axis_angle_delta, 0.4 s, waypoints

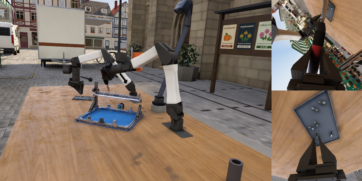R 437 -444 39, 0 0 -100, 60 80 0, 13. L 323 -181 206, 55 -80 -24, 54 56 -63, 31. Camera 655 1112 408, -39 -90 -21, -92 39 5

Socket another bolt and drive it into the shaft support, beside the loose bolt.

right position: 0.0 0.0 -0.5; rotation: 0.01 0.04 -1.00 0.6
left position: 0.0 0.0 0.0; rotation: -0.87 -0.47 -0.14 0.1; gripper: 2.1
